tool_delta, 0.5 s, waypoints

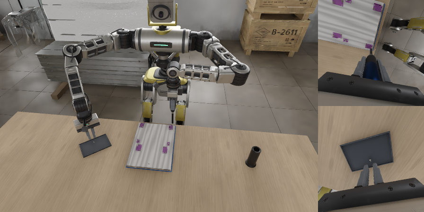R -376 785 724, 0 100 0, -88 0 -47, 13. L 52 665 816, 0 100 0, 13 0 99, 31. Base. Camera 1590, -2 63 77, 100 3 0

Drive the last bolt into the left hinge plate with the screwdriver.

R499500518500500500496 L501500507500500500470 B500500500
